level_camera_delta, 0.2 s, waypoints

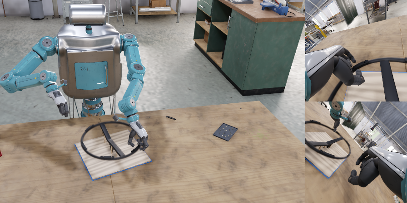R -402 920 1323, 15 96 -22, 54 -27 -80, 11, tips 18 28 107, 18 65 108, 6 43 74. L -27 1002 1189, -14 96 -26, -86 1 51, 17, tips 17 -25 106, 17 -69 108, 7 -44 74. Base. Camera 1093, 3 52 85, 100 -5 0

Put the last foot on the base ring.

R500500500500500500501t500500500i500500500m500501499 L501492500500500500501t500499500i500501500m500500500
